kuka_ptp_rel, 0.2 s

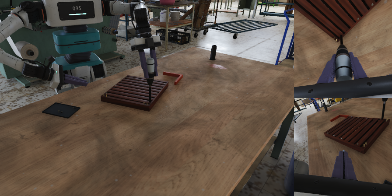R joints 52 53 -73 92 -47 50 -61, 452 -85 84, 1 89 -45, 91 -19 -37, 2. L joints 93 11 -92 40 -97 74 -150, 718 158 177, 34 0 -94, 0 100 0, 37. Torso joints 335. Base. Camera 1524 -322 559, -77 44 -47, 49 87 0

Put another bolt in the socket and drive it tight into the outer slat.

R: PTP_REL {A1 -7.08, A2 -2.79, A3 6.03, A4 -2.18, A5 5.68, A6 1.13, A7 -16.67}
R: GRIP(0.0)
L: GRIP(0.5)
